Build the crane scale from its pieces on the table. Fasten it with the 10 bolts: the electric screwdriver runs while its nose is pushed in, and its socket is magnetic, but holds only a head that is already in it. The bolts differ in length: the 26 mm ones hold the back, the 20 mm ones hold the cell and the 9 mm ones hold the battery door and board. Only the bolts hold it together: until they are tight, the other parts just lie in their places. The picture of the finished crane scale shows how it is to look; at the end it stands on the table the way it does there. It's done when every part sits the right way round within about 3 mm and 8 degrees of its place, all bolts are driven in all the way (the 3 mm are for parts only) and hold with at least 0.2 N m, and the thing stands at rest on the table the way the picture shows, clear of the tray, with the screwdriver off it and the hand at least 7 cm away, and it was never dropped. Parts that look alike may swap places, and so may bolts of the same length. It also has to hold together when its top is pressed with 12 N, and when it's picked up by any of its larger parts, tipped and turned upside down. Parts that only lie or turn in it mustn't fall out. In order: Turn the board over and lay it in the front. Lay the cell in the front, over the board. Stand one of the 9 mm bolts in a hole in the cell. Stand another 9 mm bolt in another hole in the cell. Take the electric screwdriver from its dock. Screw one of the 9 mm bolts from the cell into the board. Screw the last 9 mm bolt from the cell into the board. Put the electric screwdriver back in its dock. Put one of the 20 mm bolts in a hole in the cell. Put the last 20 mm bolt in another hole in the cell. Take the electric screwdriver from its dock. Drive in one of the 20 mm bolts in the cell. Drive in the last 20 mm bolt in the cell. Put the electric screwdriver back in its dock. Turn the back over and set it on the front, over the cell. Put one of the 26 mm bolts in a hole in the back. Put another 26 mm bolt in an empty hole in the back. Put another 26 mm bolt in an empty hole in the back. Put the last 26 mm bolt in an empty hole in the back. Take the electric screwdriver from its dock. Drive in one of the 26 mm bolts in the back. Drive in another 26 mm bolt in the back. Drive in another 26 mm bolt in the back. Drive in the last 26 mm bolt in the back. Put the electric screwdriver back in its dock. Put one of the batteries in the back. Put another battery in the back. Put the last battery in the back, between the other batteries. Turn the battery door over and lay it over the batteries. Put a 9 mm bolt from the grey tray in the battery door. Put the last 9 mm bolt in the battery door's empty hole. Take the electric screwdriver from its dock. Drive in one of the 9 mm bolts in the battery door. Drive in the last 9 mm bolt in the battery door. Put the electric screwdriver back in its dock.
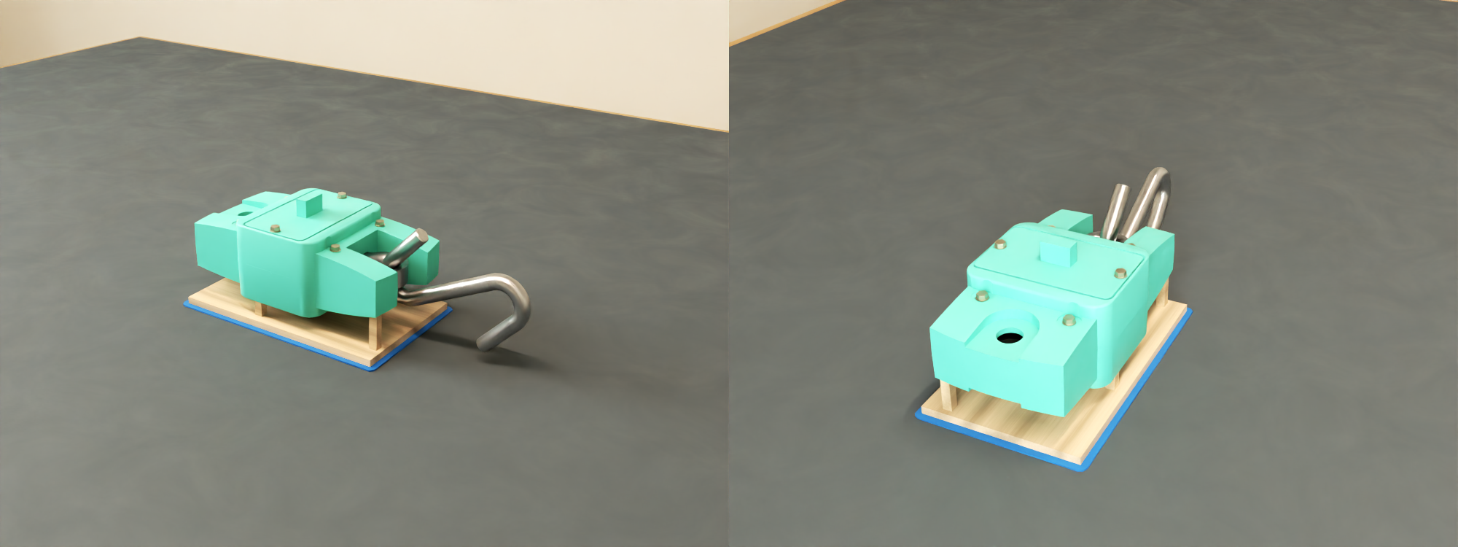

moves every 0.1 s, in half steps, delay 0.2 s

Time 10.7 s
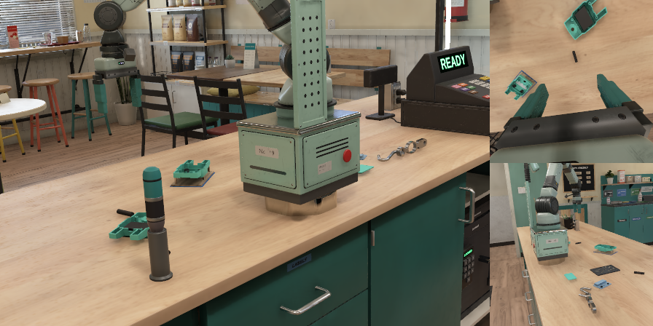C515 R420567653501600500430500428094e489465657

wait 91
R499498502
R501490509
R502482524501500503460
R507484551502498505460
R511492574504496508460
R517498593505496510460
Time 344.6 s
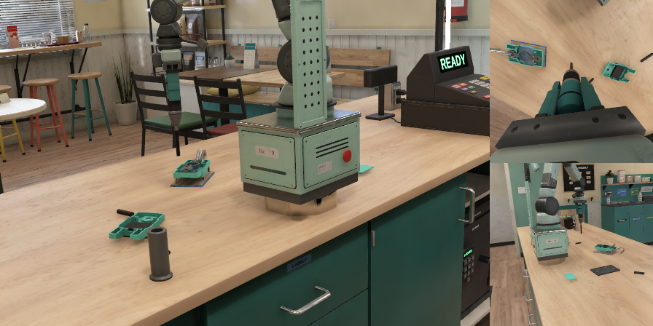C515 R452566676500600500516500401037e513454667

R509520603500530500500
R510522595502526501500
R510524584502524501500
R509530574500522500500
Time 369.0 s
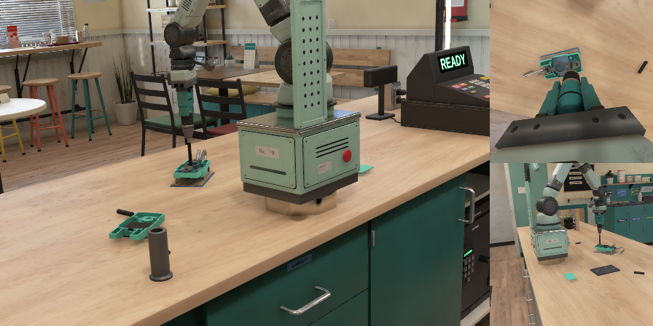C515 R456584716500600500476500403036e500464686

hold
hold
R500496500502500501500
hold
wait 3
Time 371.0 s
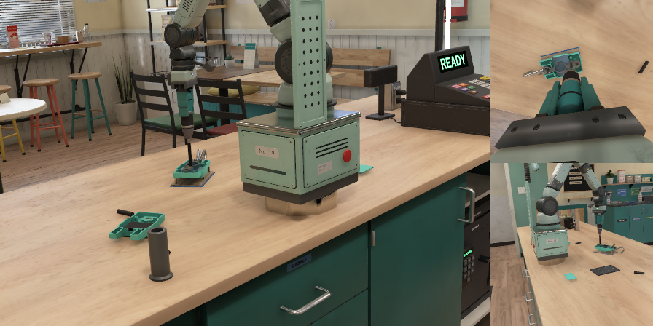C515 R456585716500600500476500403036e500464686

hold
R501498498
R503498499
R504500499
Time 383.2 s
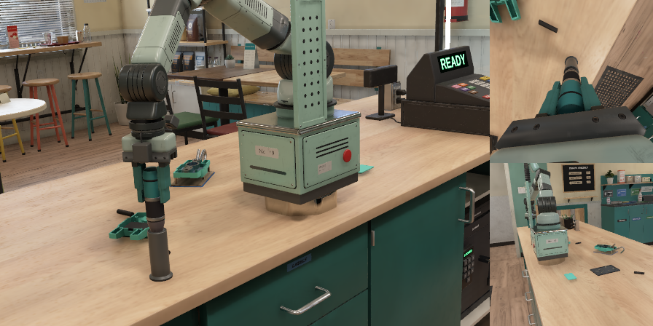C515 R453597551500600499597500475036e478491613

hold
hold
hold
hold
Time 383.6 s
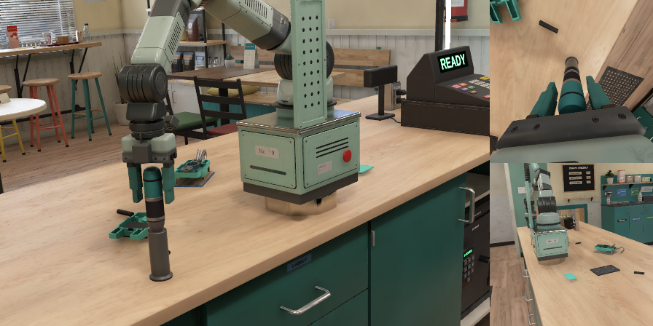C515 R452597551500600500597500475056e478492613

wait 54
R500498500
R501490498
R501478498
R500456500
R502434501
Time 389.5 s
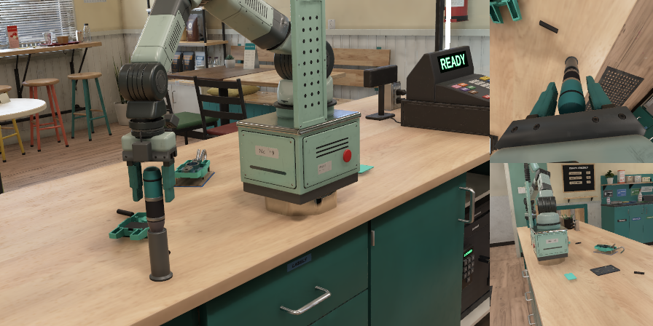C515 R453596551500600500597500475056e478491613

R502414501
R499408504498500499538
R488440532489502502500
R479486563476502506500
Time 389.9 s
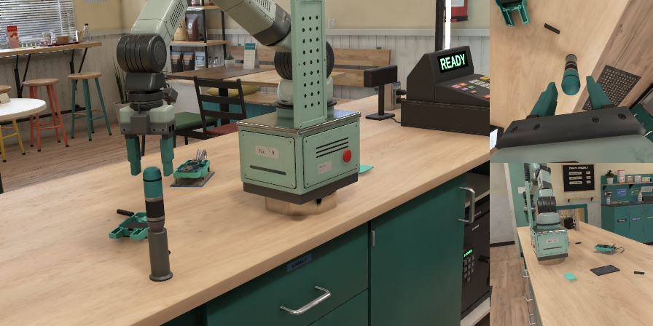C515 R453583551500600500597500476056e482485616

R473524582471502509500
R475538580471502509500
R475546580471502509500
R476550577471502509500
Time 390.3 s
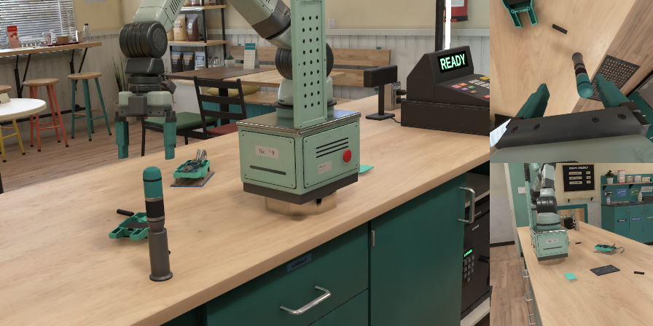C515 R448579564495598483597501474094e483475631

R476552577471502509500
R478550577471500509500
R478552577471500509500
R478554577472502507500
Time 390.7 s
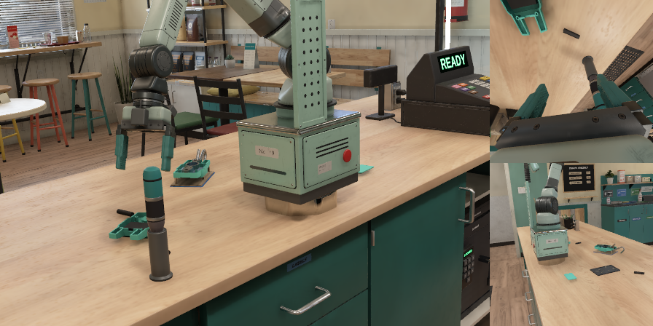C515 R444588578489593465596501472094e479474646

R481552576472502507500
R480554578472502507500
R482554572474502508500
R484556569474502508500
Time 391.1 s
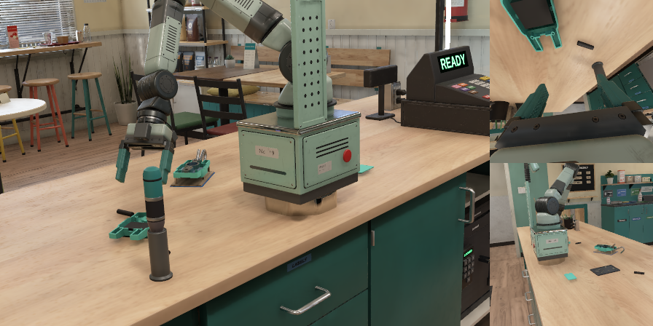C515 R438601597483581444596501471094e468484669

R485558565476500506500
R485556558479500505500
R489554547483502505500
R493552538486502503500
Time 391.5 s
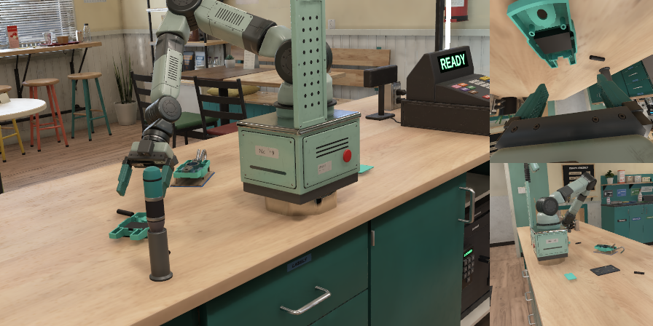C515 R435613611479569431596500471094e463507699

R494546523
R495540513496500501500
R499528504
R499516502
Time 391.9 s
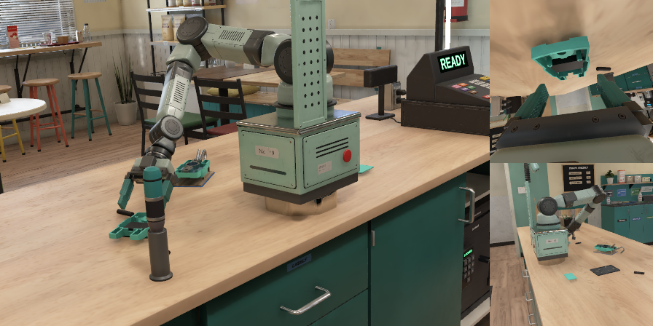C515 R433623618477562425595500470094e468530717

hold
R500502500
hold
hold
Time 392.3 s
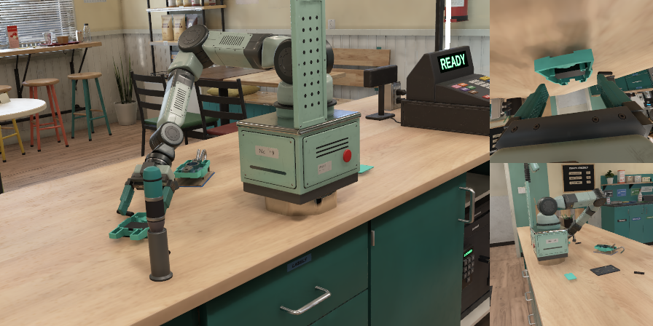C515 R433627619477561425595500470094e469535719

hold
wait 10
R500504500
R500512500
R500518500
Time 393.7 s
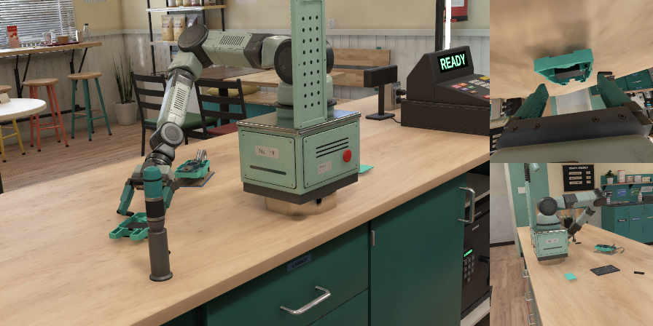C515 R433627619477561425595500470094e468535719

R498520499
R498520499
R500514500
R500508500
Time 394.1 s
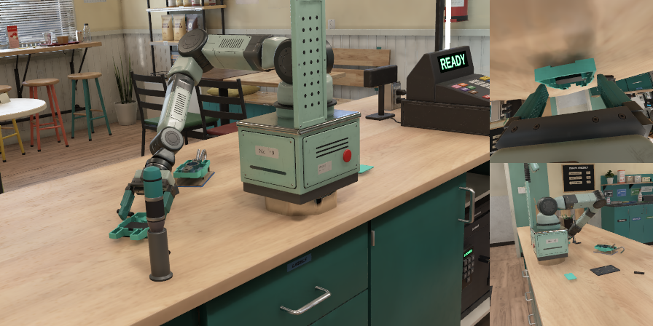C515 R432630619477561425595500470094e468538719

hold
hold
R500500500500500500495
hold
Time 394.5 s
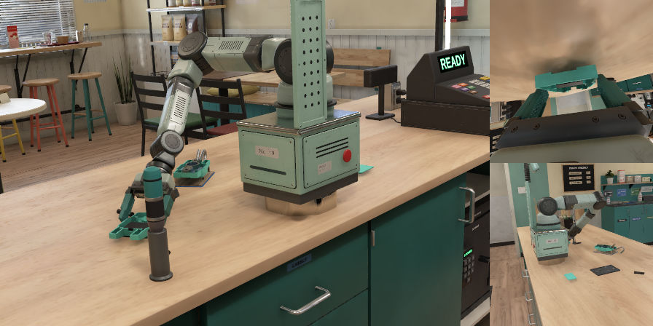C515 R433632619477561425595499470094e468540718

R500500500500500500495
hold
R500500500500500500495
hold
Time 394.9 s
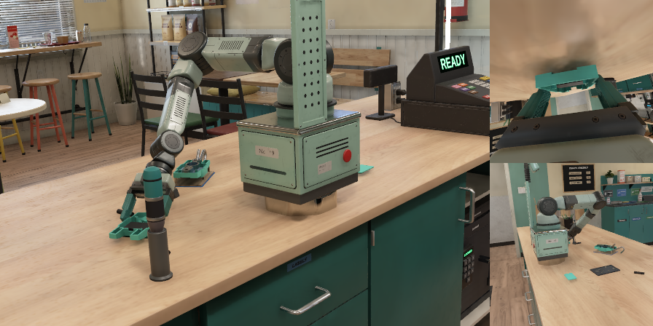C515 R433632619477561425595499470086e468540718

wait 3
R500496500
R499492502
R500484500
R500478500
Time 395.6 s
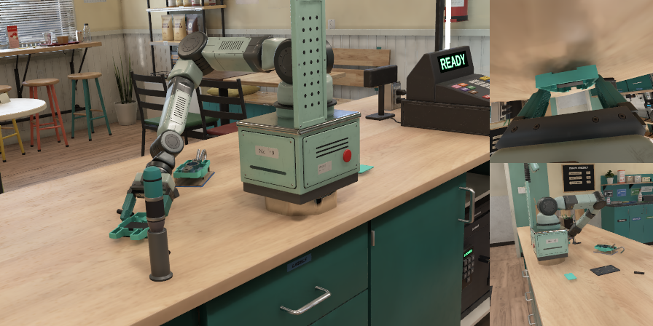C515 R433632619477561425595499470085e468540718

R500478500
R499484502
R498490499
hold
